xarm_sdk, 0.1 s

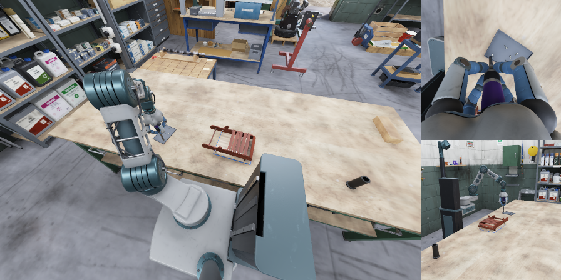R 404 -360 123, 2 -2 -100, -47 -88 1, 20, tips 0 -20 156, 20 0 156, 0 19 156, -20 0 154. Base. Head -75 54. Camera -41 92 778, 15 -57 -81, -97 -26 0
arm.set_servo_cartesian([403.9, -359.9, 122.6, 179.7, -1.5, -27.9])
arm.set_gripper_position(105)
arm.move_thumb(0.0, -19.5, 155.5)
arm.move_index(20.0, 0.0, 155.6)
arm.move_middle(0.0, 19.4, 155.6)
arm.move_ring(-19.8, 0.0, 154.5)
base.move(0.0, 0.0, 0.0)
head.move(-75.0, 54.0)

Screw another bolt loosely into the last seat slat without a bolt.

arm.set_servo_cartesian([403.9, -359.9, 121.5, 179.7, -1.5, -27.4])
arm.set_gripper_position(28)
arm.move_thumb(1.0, 0.5, 144.5)
arm.move_index(-20.9, 2.0, 123.7)
arm.move_middle(4.0, -19.6, 125.7)
arm.move_ring(16.1, 2.0, 128.5)
base.move(0.1, 0.0, 0.0)
